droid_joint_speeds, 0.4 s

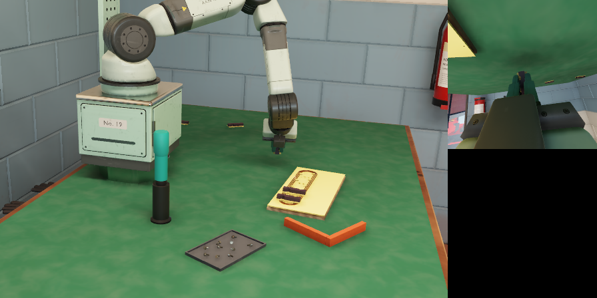R joints -37 66 -30 114 99 70 11, 375 207 54, -11 69 -72, -99 -15 1, 12. Camera 577 -1385 552, -21 93 -31, 97 24 4

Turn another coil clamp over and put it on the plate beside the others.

[-0.32, -0.25, -0.23, 0.36, 0.32, -0.67, 0.58, 0.91]
